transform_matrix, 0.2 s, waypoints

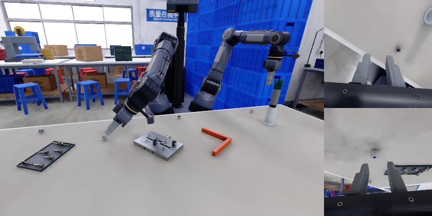R 470 -444 56, -17 -66 -73, 97 -25 0, 30. L 332 401 173, 1 0 -100, 50 -86 1, 25. Base. Camera 1078 -380 369, -91 21 -36, 23 97 0
right matrix: 0.184 0.968 -0.173 0.470 0.704 -0.253 -0.664 -0.444 -0.686 0.000 -0.727 0.056; gripper: 0.030
left matrix: 0.863 0.504 0.008 0.332 0.504 -0.864 -0.004 0.401 0.005 0.008 -1.000 0.173; gripper: 0.025
base: 0.000 0.000 0.000

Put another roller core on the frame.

right matrix: 0.187 0.968 -0.170 0.460 0.714 -0.253 -0.653 -0.461 -0.674 0.001 -0.738 0.049
left matrix: 0.863 0.504 0.009 0.332 0.504 -0.863 -0.003 0.401 0.006 0.007 -1.000 0.172
